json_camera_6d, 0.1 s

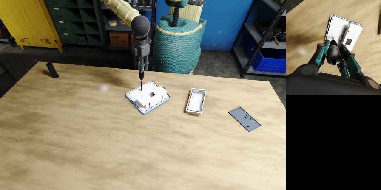R -9 -162 883, 1 69 72, 60 57 -56, 32. Base. Camera 750, -1 -68 -73
{"arm": {"position": [-0.009, -0.162, 0.883], "rotation": [0.797, -0.439, 0.415, 0.604, 0.570, -0.557], "gripper": 0.032}, "base": [0.000, 0.000, 0.000]}

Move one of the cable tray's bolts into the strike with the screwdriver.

{"arm": {"position": [-0.009, -0.161, 0.883], "rotation": [0.797, -0.440, 0.414, 0.604, 0.570, -0.557], "gripper": 0.000}, "base": [0.000, 0.000, 0.000]}
